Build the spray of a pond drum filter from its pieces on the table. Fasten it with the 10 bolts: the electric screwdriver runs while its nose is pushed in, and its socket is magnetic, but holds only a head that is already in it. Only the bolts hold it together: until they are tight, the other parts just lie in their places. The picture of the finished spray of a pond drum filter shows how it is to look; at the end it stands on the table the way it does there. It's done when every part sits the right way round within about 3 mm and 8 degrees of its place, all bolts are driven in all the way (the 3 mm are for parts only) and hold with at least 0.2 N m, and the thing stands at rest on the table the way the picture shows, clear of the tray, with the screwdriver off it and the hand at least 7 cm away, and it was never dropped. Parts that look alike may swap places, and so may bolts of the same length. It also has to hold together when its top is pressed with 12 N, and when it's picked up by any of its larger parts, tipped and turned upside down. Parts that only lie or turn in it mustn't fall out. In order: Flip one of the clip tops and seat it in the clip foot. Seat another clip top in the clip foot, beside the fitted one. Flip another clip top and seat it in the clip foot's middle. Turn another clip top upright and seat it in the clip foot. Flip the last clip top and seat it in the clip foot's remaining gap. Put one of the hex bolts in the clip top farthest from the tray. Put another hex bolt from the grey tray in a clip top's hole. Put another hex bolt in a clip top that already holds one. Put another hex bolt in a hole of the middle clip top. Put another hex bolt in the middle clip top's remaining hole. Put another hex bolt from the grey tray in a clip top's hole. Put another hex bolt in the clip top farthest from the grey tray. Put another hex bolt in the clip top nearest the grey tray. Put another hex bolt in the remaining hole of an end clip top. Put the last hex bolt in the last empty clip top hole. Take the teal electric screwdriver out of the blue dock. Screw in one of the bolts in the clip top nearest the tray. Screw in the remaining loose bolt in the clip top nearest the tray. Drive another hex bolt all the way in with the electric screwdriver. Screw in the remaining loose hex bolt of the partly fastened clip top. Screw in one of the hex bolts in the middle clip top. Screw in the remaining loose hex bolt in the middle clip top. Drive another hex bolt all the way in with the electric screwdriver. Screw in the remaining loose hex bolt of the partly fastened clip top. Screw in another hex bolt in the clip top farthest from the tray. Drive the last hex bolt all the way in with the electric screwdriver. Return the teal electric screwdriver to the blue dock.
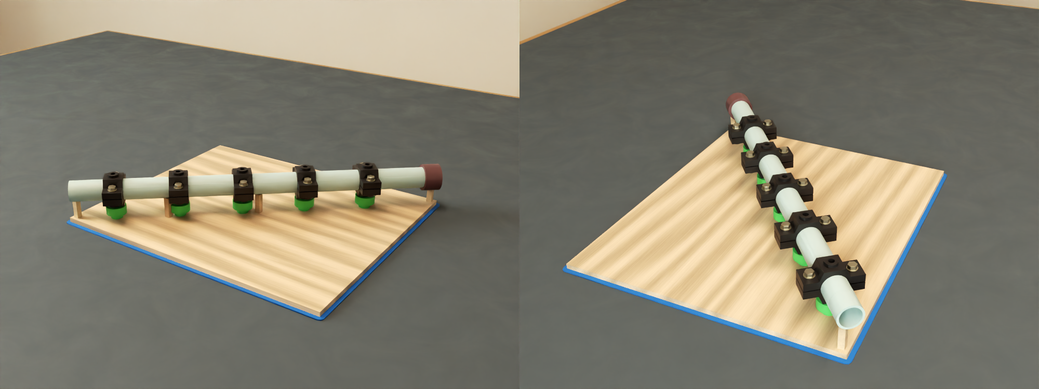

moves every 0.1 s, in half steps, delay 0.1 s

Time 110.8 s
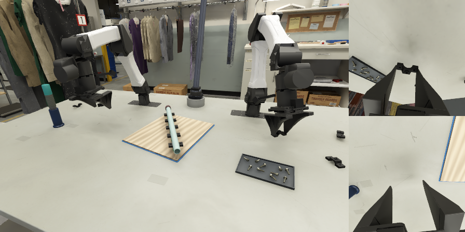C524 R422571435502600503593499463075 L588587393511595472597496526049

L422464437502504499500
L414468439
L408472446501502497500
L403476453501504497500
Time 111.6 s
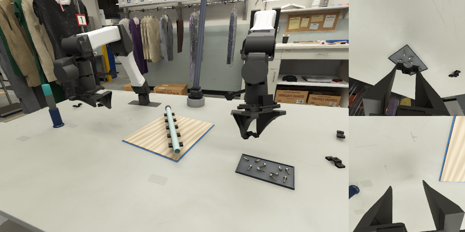C524 R422571435502600503593499463075 L553576373510595472598495520049

L388498493499504498500
L388500502497504499500
L388502511497504499500
L388506520497504499500
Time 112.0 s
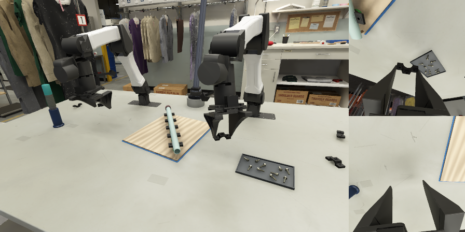C524 R422571435502600503593499463075 L531575372510595470598495518049

L395510525497504499500
L404512530
L417512530497502499500
L435514531497502499500
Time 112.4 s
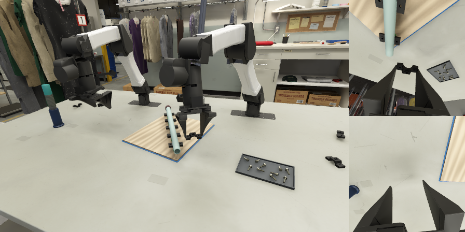C524 R422571435502600503593499463075 L511577376509594468599495515049

L449514528499502498500
L462514522499502498500
L474512515
L485508509498500501500
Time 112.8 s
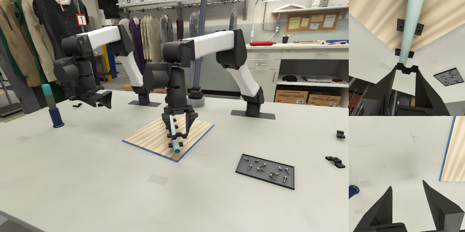C524 R422571435502600503593499463075 L501579381509594467599495514049

L489506505
L494508505498500501500
L496506506
hold
